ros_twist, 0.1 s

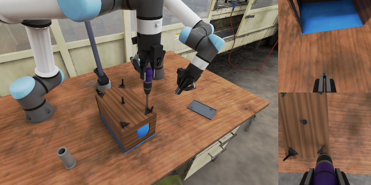R 483 67 1116, 0 1 -100, -3 100 1, 34. L 458 286 926, -10 -48 -87, -99 11 6, 2. Camera 861 -183 1394, -67 38 -64, 50 87 -2

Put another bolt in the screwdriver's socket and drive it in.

right_twist: {linear: {x: 0.001, y: -0.001, z: 0.000}, angular: {x: 0.00, y: 0.00, z: 0.00}}
right_gripper: {position: 0.024}
left_twist: {linear: {x: -0.109, y: -0.157, z: 0.066}, angular: {x: -0.72, y: 0.08, z: -0.15}}
left_gripper: {position: 0.000}
